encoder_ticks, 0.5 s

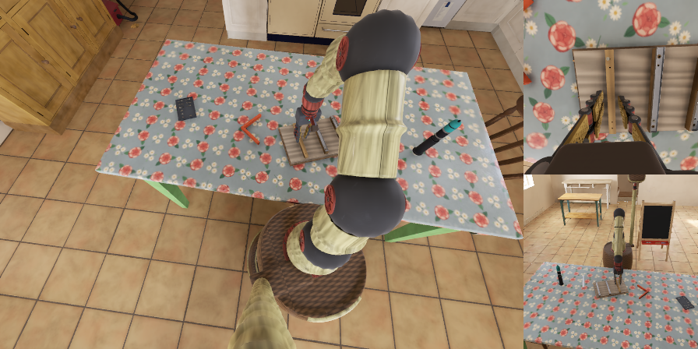R joints 21 11 40 96 0 34 -16, 504 -185 823, 1 -1 -100, -9 -100 1, 30. Torso joints 164. Base. Camera 33 171 1632, 38 -13 -91, -31 -95 0
2290,2170,2504,3135,2047,2430,1864,30,164,0,0,2048

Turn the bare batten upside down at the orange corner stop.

2290,2188,2511,3126,2047,2415,1864,28,164,0,0,2048
